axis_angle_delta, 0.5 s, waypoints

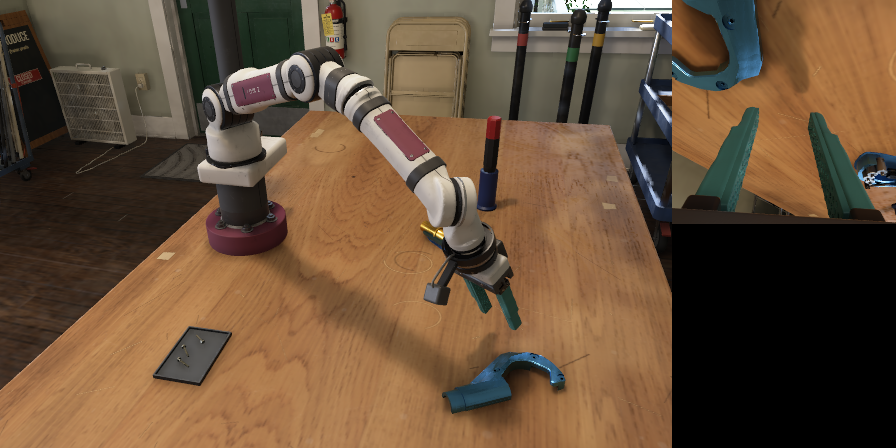R 527 -215 59, 31 32 -90, -80 60 -6, 44. Camera 508 -885 581, -29 82 -49, 95 30 -5

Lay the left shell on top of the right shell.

position: 2.0 -4.5 -2.2; rotation: 0.29 -0.02 -0.96 15.5
